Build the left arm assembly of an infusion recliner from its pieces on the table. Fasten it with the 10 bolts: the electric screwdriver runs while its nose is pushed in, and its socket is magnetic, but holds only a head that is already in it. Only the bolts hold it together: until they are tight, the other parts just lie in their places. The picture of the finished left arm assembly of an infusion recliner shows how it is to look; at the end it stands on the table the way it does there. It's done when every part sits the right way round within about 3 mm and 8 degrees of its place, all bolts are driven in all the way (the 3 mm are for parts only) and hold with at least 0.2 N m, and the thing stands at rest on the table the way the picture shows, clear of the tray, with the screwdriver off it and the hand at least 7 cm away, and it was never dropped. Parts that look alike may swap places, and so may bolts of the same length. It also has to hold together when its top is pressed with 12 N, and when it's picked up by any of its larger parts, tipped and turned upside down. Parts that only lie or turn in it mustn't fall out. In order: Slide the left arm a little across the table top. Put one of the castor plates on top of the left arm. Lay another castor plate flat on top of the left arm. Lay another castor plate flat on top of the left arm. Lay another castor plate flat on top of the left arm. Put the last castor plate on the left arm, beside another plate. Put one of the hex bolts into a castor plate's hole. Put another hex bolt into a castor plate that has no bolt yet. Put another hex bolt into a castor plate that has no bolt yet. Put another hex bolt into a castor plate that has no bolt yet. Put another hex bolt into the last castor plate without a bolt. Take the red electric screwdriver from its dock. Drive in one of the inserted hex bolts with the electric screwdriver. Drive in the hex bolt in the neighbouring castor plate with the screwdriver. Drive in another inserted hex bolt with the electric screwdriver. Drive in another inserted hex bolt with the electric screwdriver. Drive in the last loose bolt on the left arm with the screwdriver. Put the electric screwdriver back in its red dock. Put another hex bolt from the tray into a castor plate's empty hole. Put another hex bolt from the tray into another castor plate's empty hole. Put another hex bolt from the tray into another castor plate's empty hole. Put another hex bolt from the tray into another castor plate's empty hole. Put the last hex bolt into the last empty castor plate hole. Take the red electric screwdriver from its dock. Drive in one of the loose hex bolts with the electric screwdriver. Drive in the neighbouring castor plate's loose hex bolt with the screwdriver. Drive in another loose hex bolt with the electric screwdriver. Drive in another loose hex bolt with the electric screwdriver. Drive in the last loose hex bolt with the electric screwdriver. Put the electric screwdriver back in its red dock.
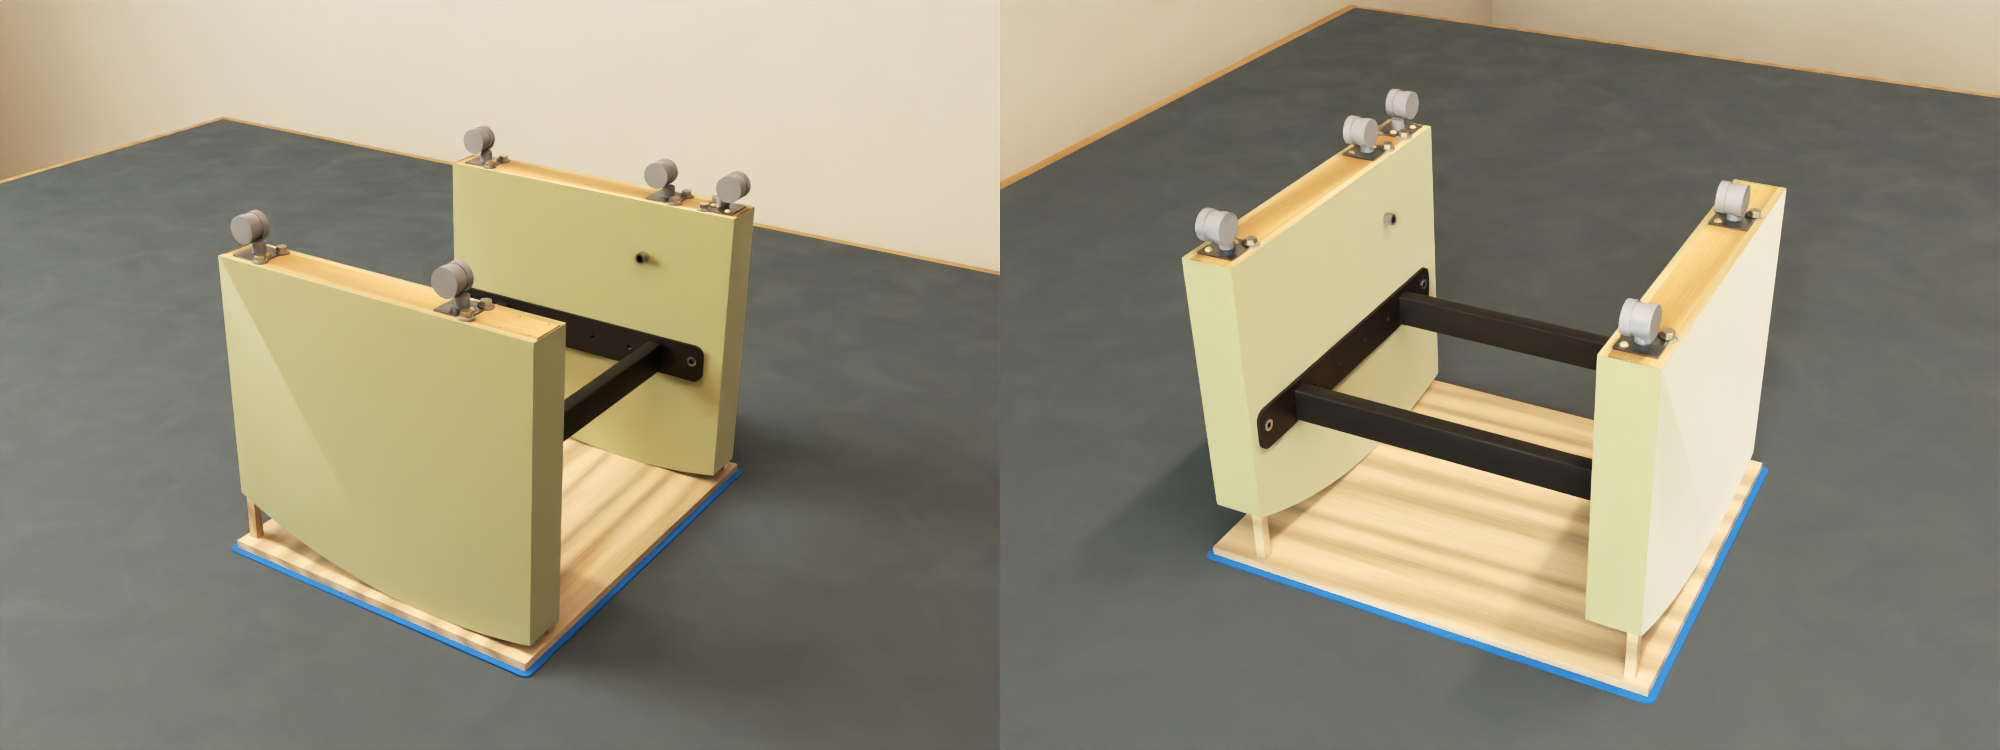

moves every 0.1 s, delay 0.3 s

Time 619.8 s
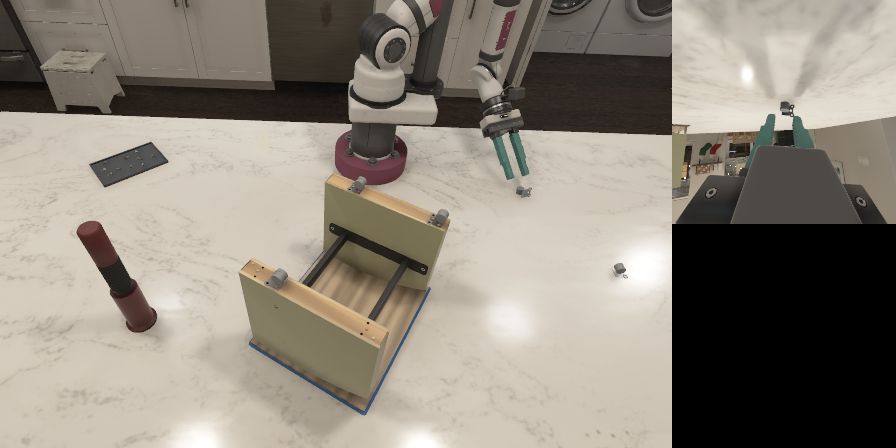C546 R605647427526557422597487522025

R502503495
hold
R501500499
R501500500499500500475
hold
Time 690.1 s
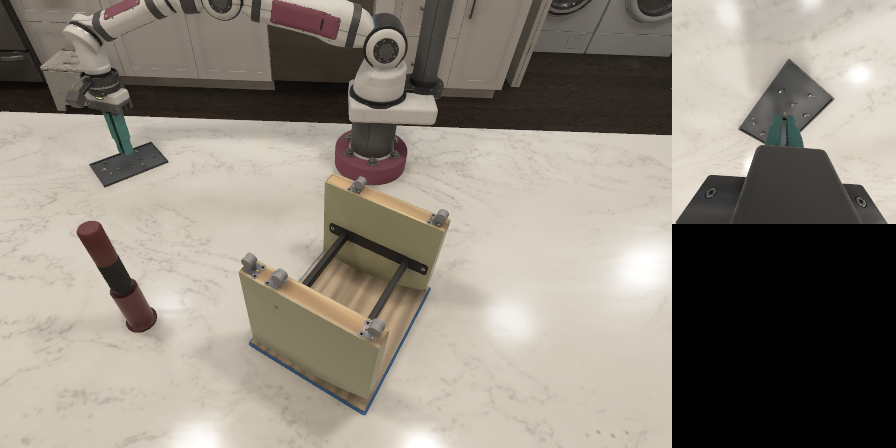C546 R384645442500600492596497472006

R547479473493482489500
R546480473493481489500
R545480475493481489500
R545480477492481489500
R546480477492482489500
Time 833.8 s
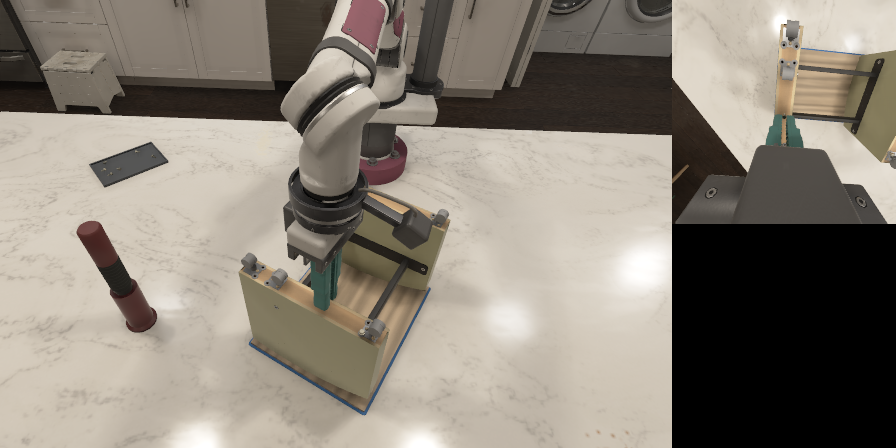C546 R497604318500600500552500586006

R468503523
R479512515
R489515508
R495512503
R499507500
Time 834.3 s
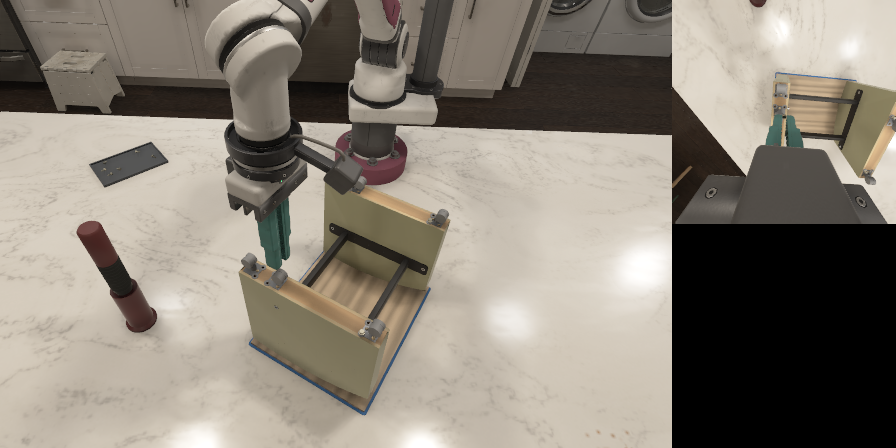C546 R481600329500600499552500586006

R500503500
hold
hold
hold
hold
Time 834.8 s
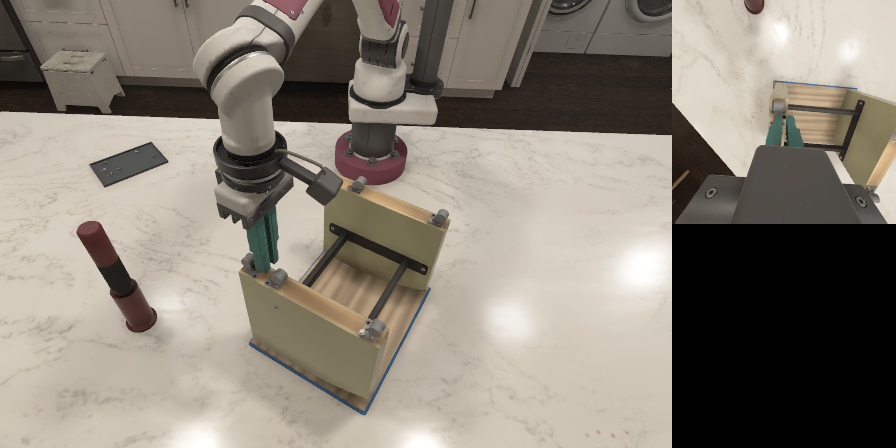C546 R478605331500600500552500586006

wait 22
R499501501
R499502501
R499502500
hold
R500501500
hold
R500501499
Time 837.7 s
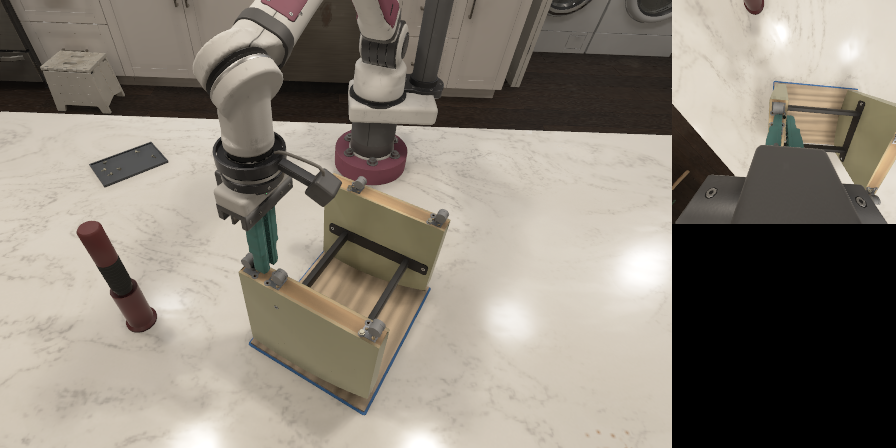C546 R478606331500600500552500586006

hold
hold
hold
R500500501
R500500501
R499501501
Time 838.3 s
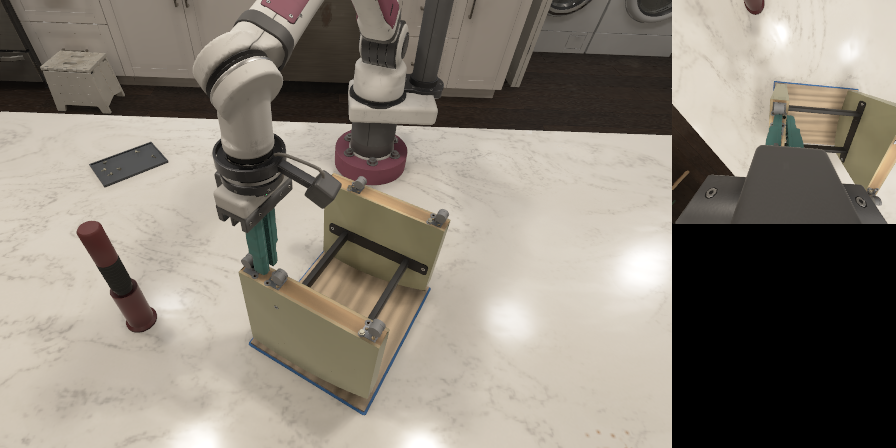C546 R478606331500600500552500586006

hold
R498500500
R499500500
R500501500
hold
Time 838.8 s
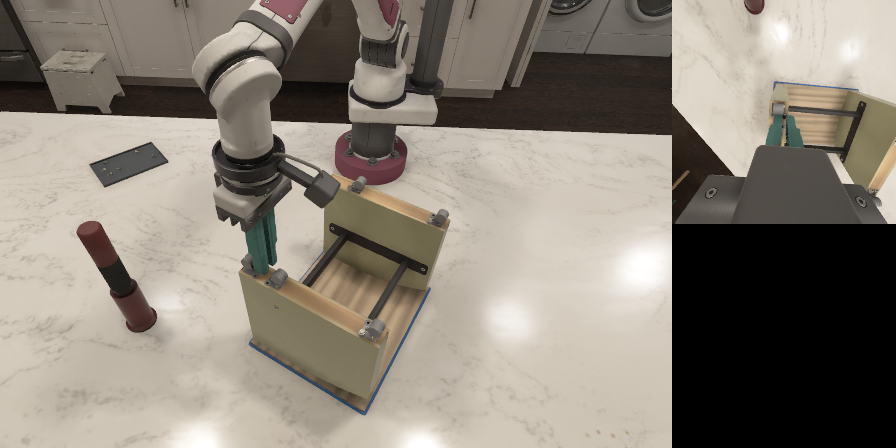C546 R478607331500600500552500586006

hold
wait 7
R500501500
R500502500
R500502500
R500502499
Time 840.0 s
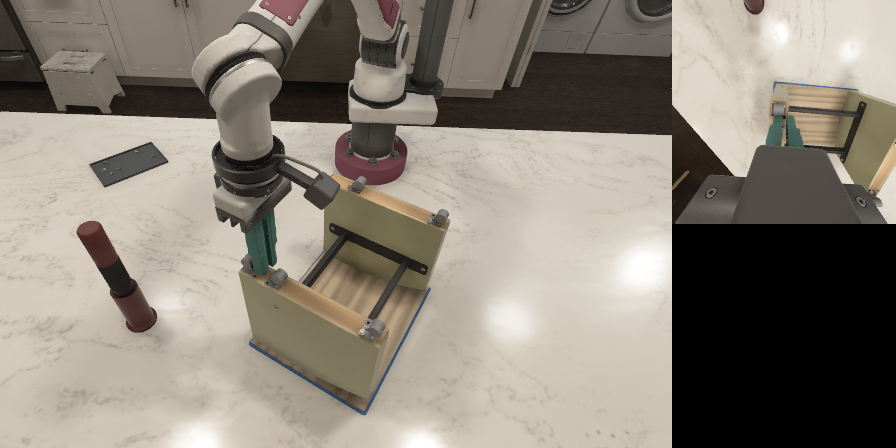C546 R478607331500600500552500586006

hold
R500503500
hold
hold
hold
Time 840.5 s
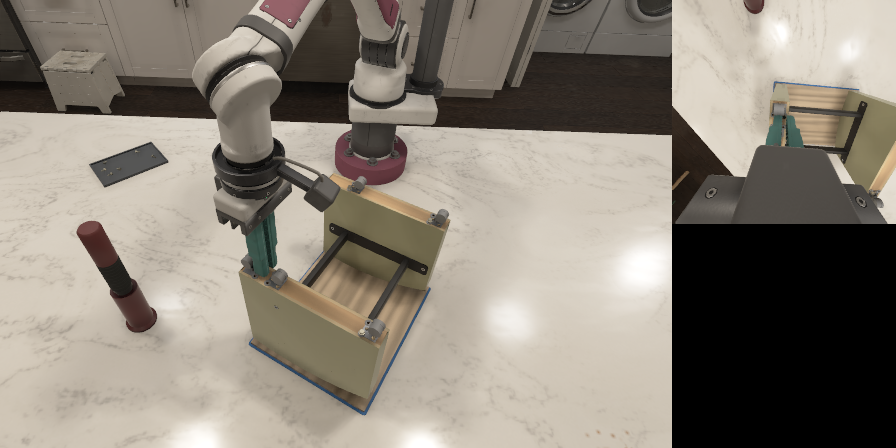C546 R478607331500600500552500586006

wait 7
R499503500
hold
hold
R500503501
R500502502
R499502502
hold
R498502501
hold
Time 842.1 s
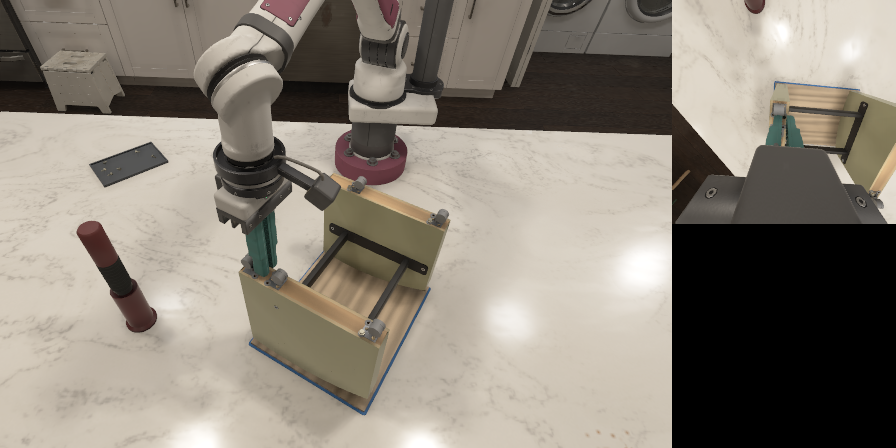C546 R478607331500600499552501586006

hold
R499502501
hold
hold
hold
hold
